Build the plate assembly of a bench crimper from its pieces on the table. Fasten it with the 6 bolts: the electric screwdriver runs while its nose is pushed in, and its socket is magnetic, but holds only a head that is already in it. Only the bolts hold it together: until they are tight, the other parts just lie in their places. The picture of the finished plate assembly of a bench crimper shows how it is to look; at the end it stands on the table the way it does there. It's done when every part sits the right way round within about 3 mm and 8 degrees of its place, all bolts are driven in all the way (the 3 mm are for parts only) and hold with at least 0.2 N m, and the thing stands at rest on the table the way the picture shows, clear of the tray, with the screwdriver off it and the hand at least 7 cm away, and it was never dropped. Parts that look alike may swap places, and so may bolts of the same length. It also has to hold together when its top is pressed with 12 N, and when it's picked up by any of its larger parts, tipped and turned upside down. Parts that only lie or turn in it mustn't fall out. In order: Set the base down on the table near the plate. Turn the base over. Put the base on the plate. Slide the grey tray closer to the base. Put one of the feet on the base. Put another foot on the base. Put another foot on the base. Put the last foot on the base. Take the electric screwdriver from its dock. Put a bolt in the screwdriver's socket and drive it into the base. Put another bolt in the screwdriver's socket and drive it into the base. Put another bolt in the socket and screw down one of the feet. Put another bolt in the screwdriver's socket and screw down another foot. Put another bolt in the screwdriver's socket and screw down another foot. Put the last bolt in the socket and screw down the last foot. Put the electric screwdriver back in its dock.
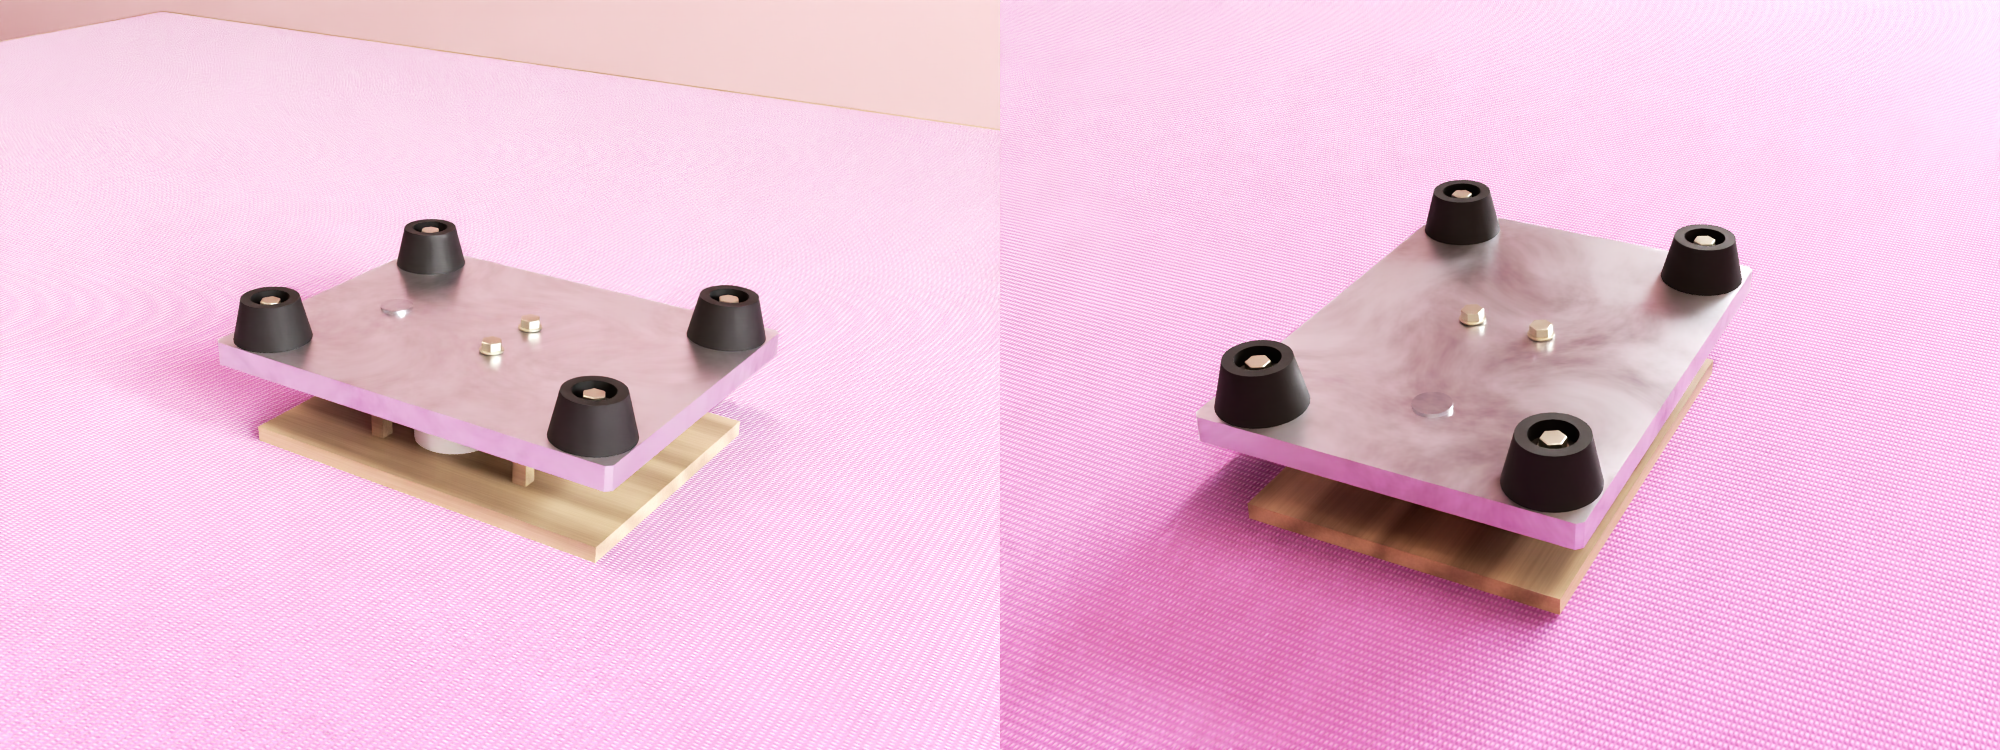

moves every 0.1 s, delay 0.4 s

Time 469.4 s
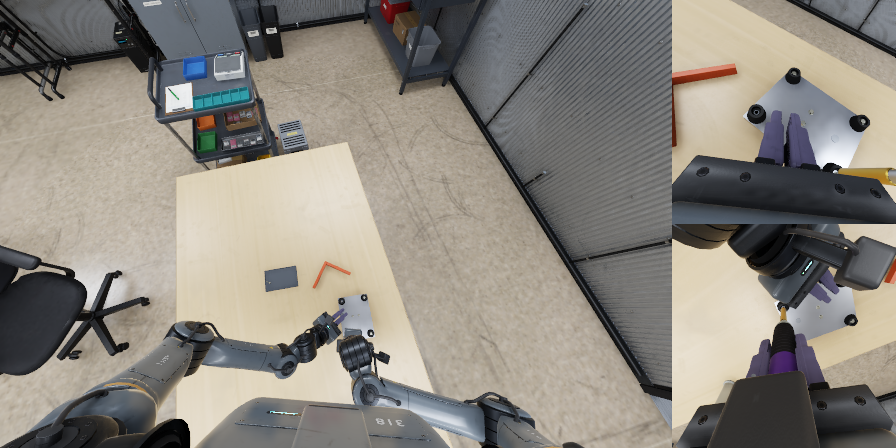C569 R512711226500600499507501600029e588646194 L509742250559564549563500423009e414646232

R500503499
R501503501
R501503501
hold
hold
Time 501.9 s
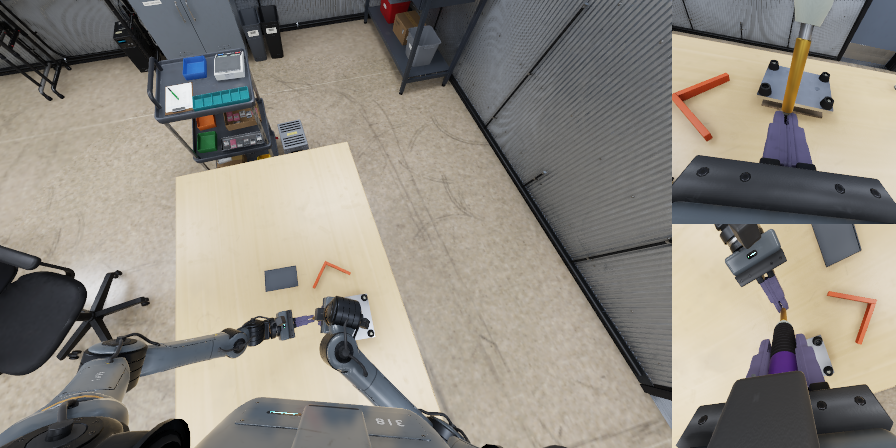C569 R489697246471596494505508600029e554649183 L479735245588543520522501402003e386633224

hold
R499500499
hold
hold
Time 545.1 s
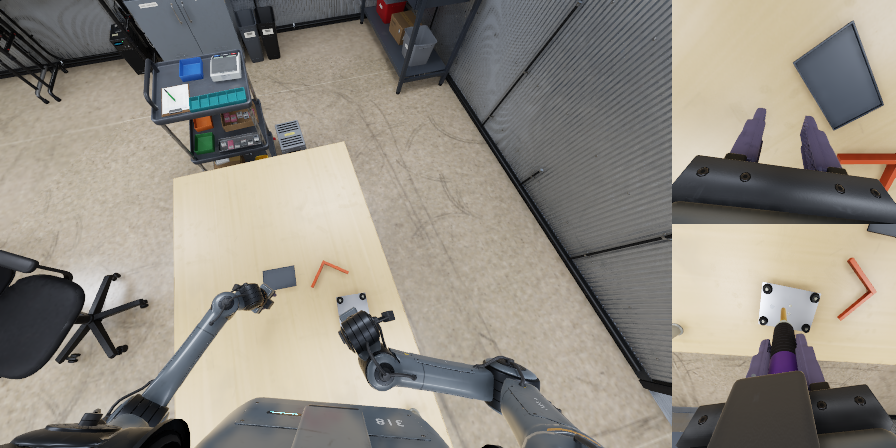C569 R513690240500600500449500586030e592644215 L431744263500600500556500583044e398641196

B457456452
B456454450
B455453450
B456454450
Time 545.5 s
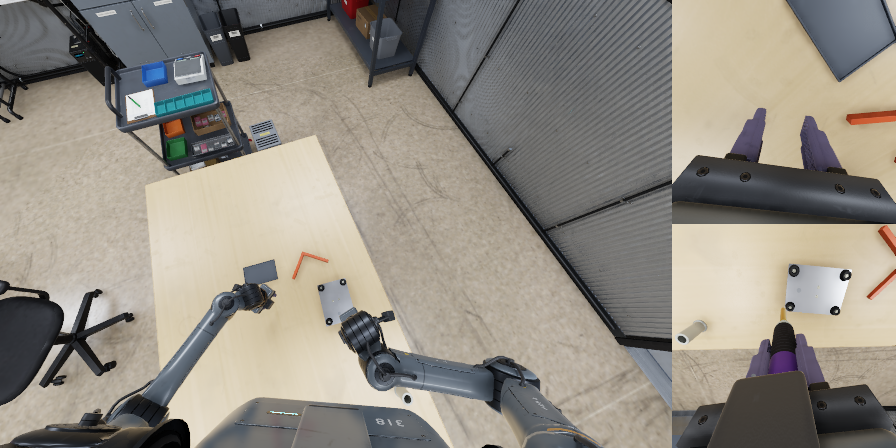C569 R513689240500600500449500586030e591644217 L431744262500600500556500583044e397641196

B458456452
B461459456
B465463461
B471469467
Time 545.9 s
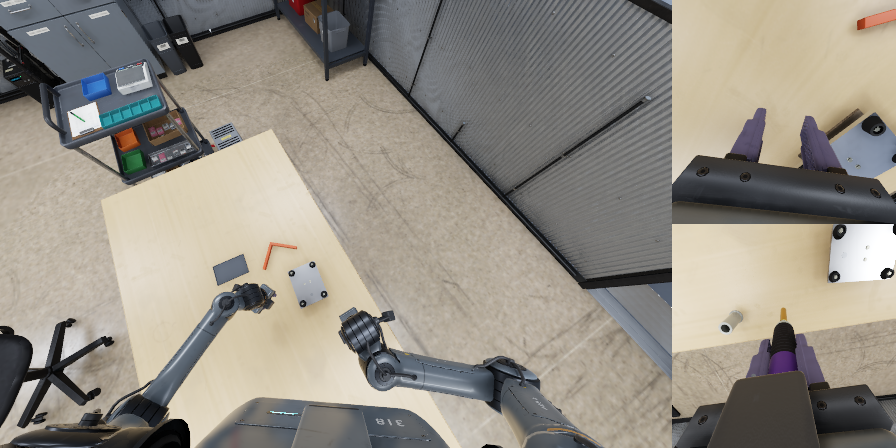C569 R513689240500600500449500586030e590644218 L431744262500600500556500583044e397641196

B478476474
B485484482
B492492491
hold
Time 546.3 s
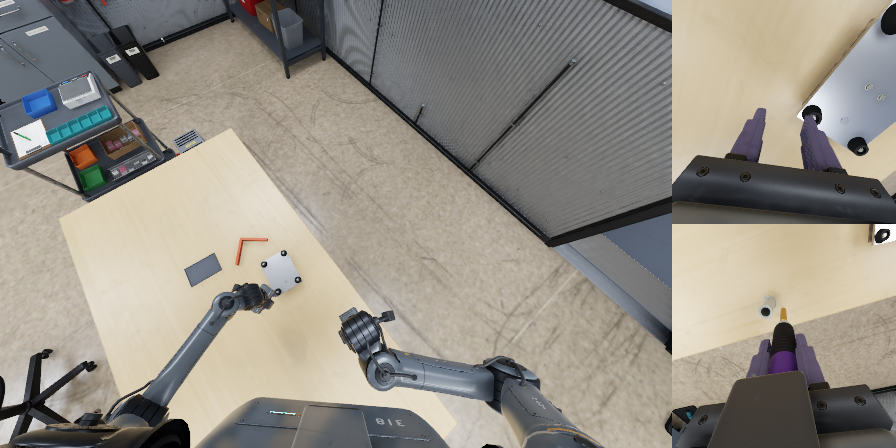C569 R514689240500600500449501586030e591644216 L432744262500600500556500583044e397641196

hold
hold
hold
hold
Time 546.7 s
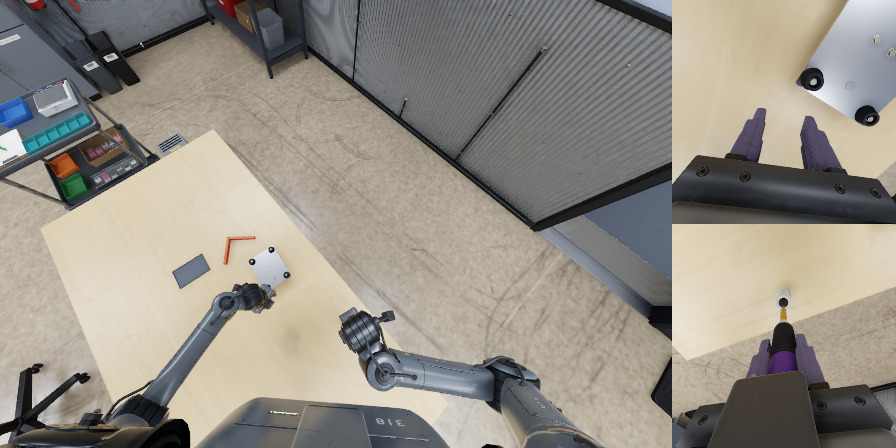C569 R514689240500600500449500586030e593644213 L431744262500600500556500583044e399641196

hold
hold
hold
hold
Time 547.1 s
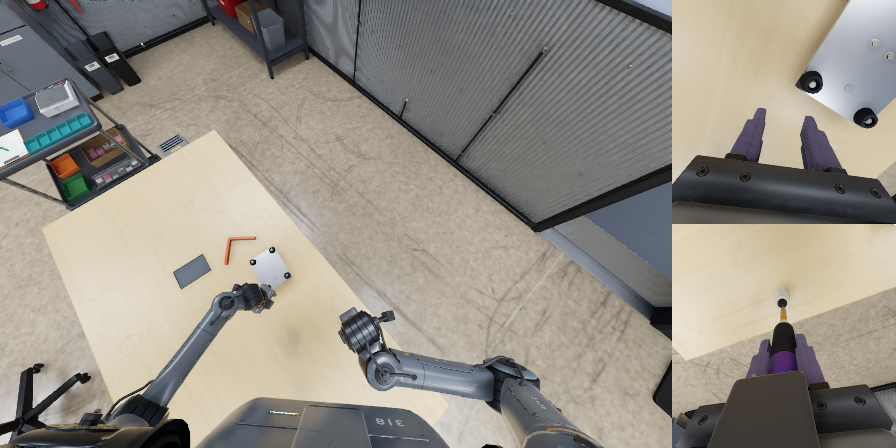C569 R513689240500600500449500586030e593644213 L431744262500600500556500583044e399641196

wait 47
R500504500
R500516499
R500526497
R500528498
R500525500
R501520501
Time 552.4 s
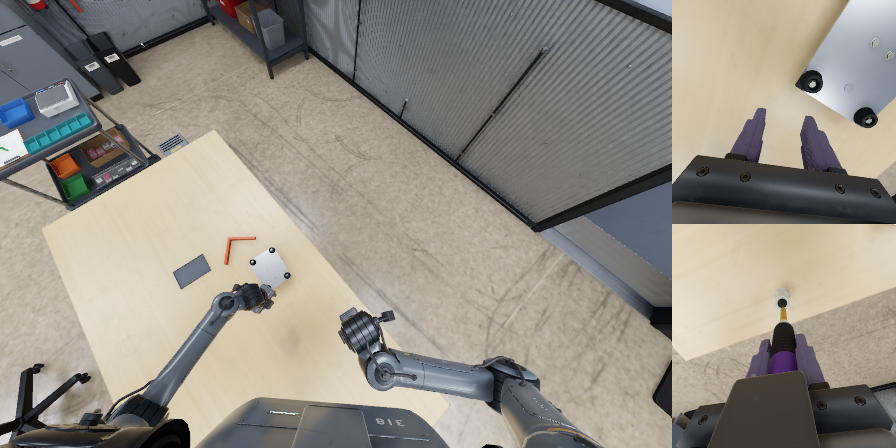C569 R513690240500600500449500586030e593644213 L431744262500600500556500583044e399641196

R501516500
R500515500
R499517500
R499522500
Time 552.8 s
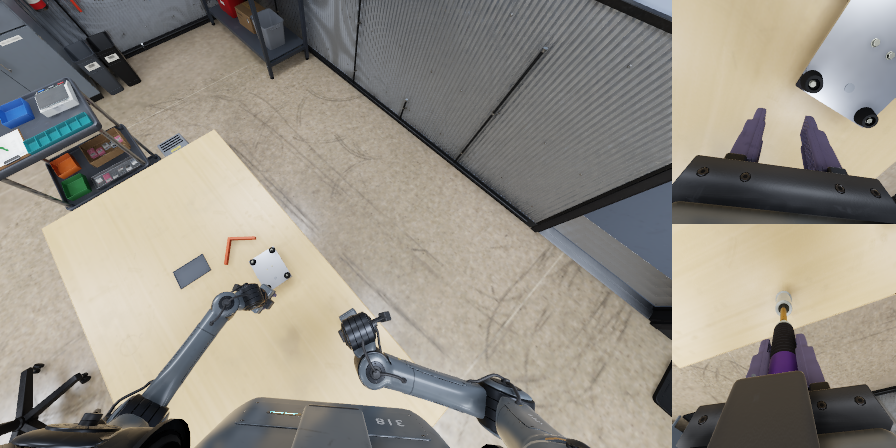C569 R513702239500600499449501586030e589646202 L431744262500600500556500583044e399641196

R500525500
R500526500
R500524500e472499476
R500519500
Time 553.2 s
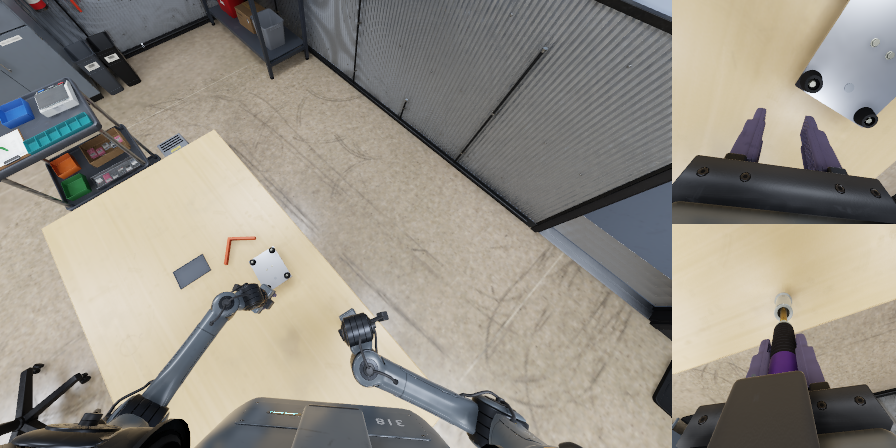C569 R513710239500600499449501586030e583647193 L431744262500600500556500583044e399641196

R499514500
R501510500
R500507500
hold
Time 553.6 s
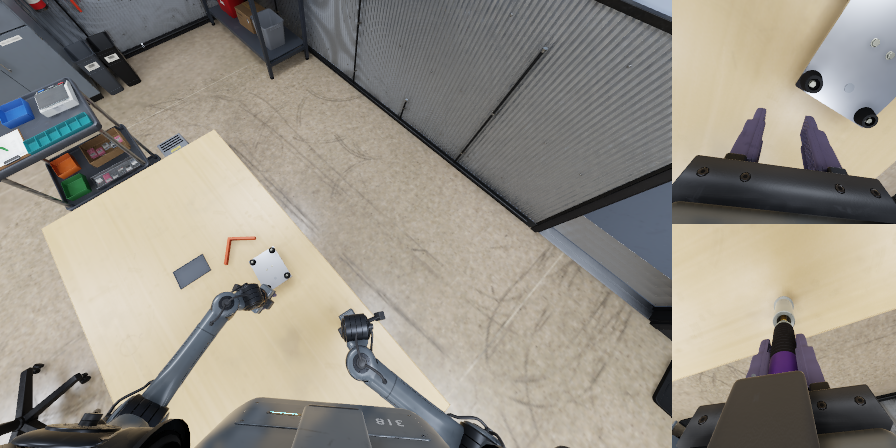C569 R513722239500600499449501586030e571647181 L431744262500600500556500583044e399641196

R499500499
hold
hold
R499501499499500500531
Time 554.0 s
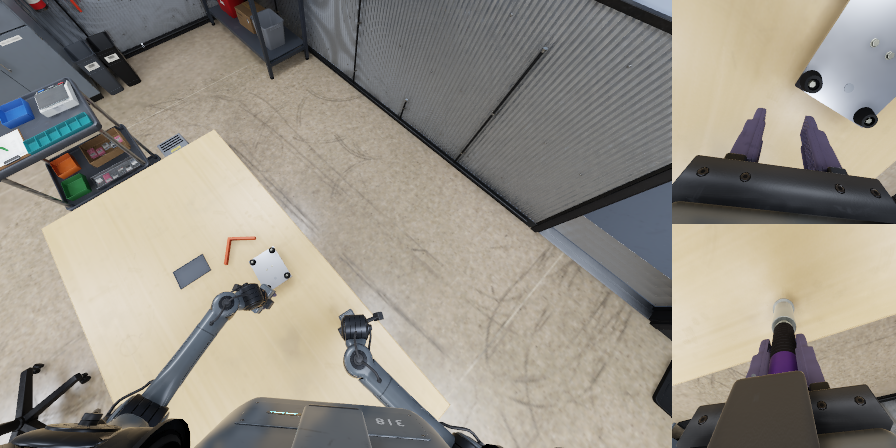C569 R513727239501600500449500586030e566647177 L431744262500600500556500583044e399641196

hold
hold
R500501499500500501500
hold
hold
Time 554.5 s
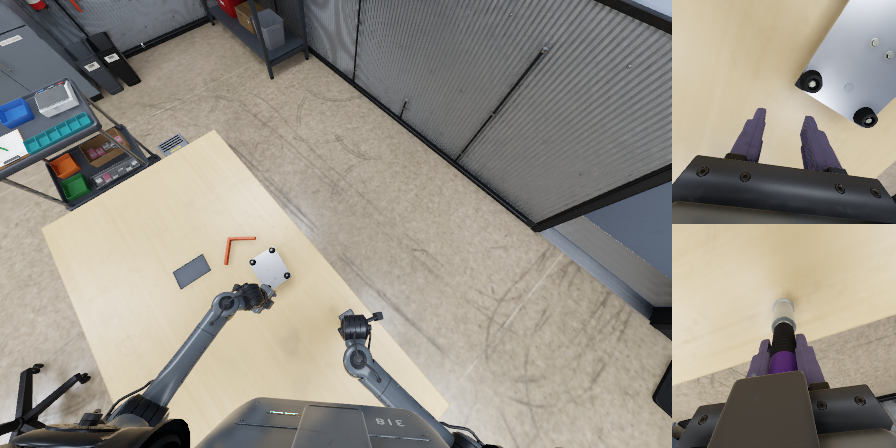C569 R513727239501600500449501586030e566647178 L431744262500600500556500583044e399641196

hold
hold
hold
hold
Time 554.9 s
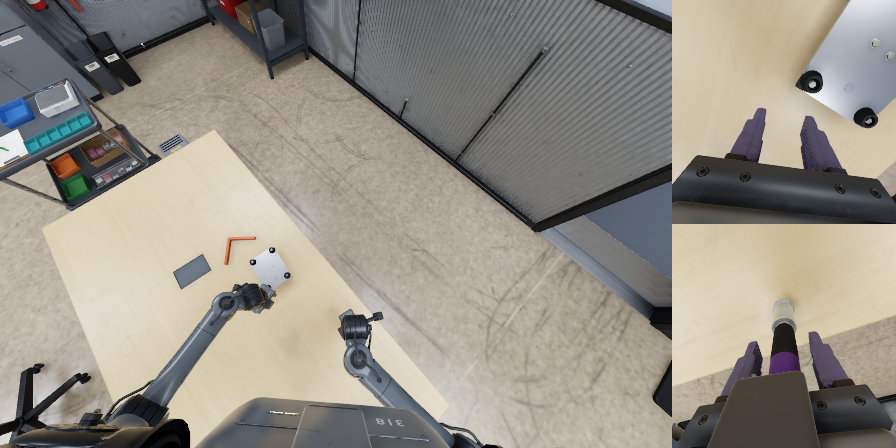C569 R513727239500600500449500586061e566647177 L431744262500600500556500583044e399641196

hold
R500498500 L500498500
R500488501 L500490499
R500477502 L500481499
R500468502 L500472500
R499462502 L500467501
R500461501 L499466501
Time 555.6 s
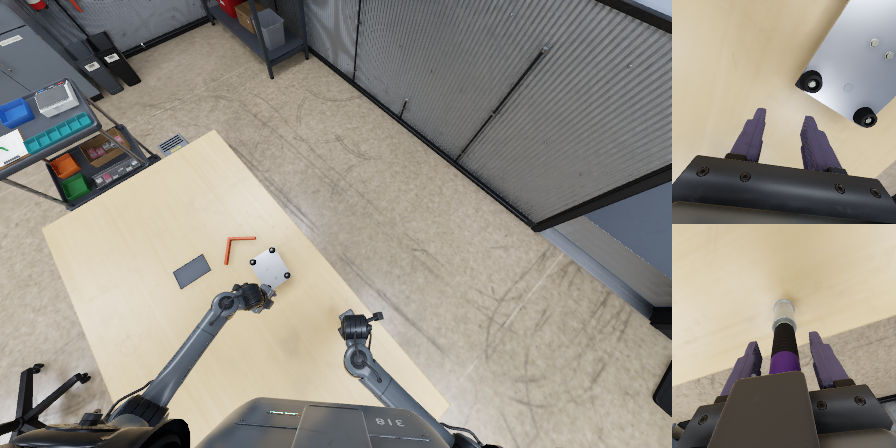C569 R513726239500600499449501586061e566647177 L431743262500600500556500583044e399641196

R502463499 L499468501e520506490
R502470498 L500475500
R501479499e512496526 L501484499
R499489500 L499492500
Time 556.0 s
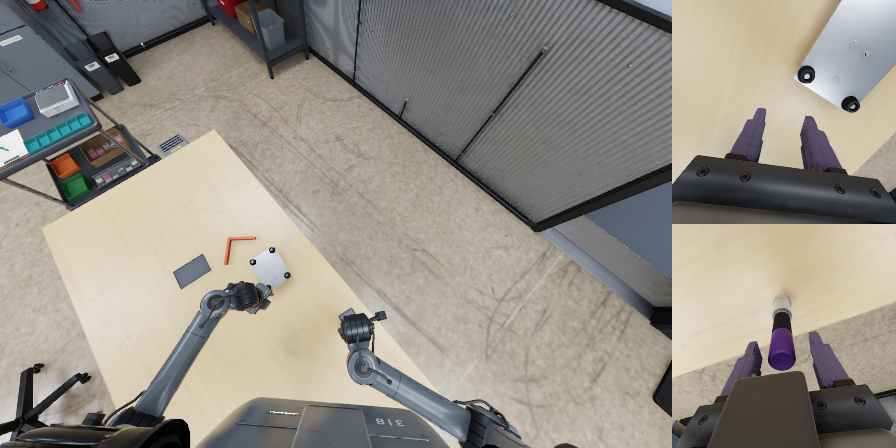C569 R513711240500600500449500586061e579648190 L431730262500600500556500583044e400640191

hold
hold
hold
hold
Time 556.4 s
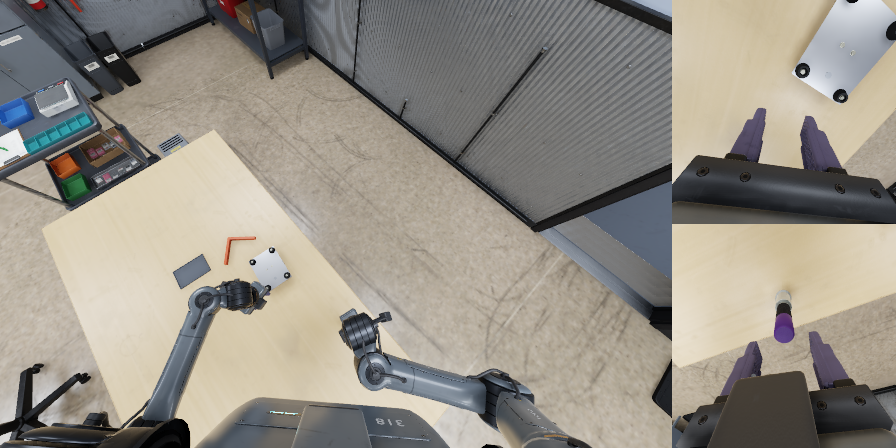C569 R514700240500600500449500586061e590646206 L431721262500600500556500583044e407642188

hold
hold
hold
hold
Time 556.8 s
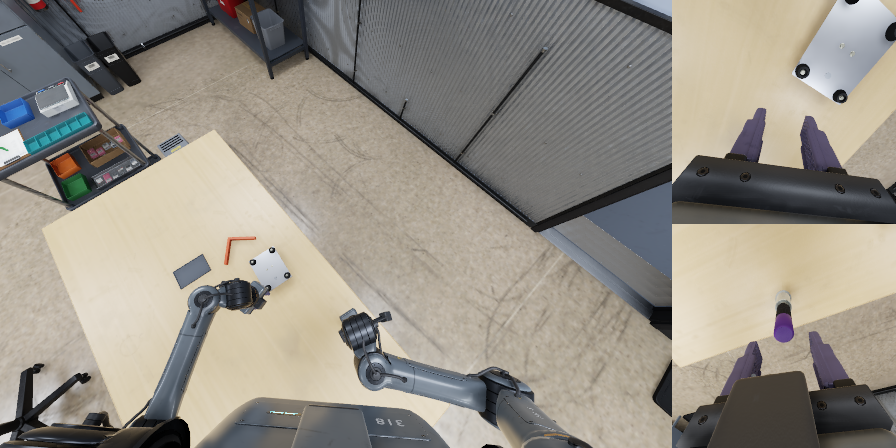C569 R514699239500600499449500586061e590646207 L431721262500600500556500583044e408643188

hold
hold
hold
hold
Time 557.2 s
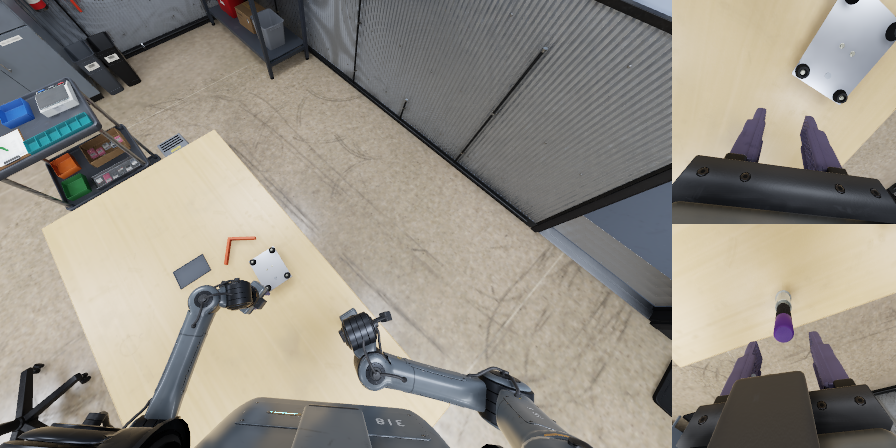C569 R514699239500600499449500586061e590646207 L431721262500600500556500583044e408643188

hold
hold
hold
hold
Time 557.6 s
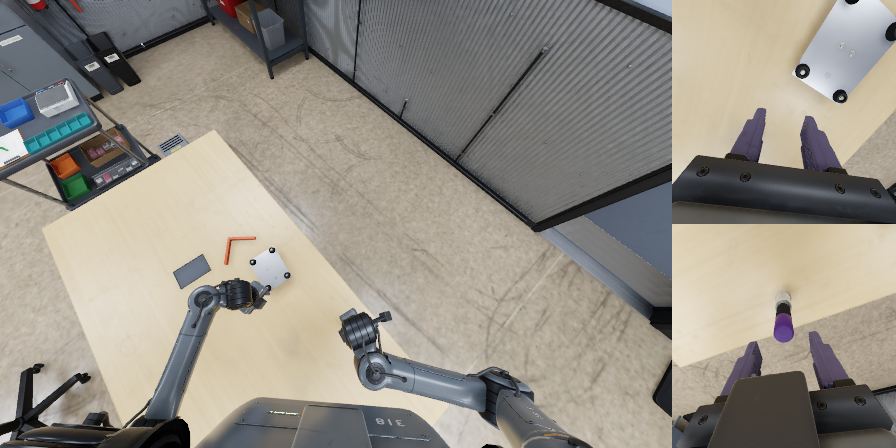C569 R514699239500600499449500586061e590646207 L431721262500600500556500583044e408643188

done
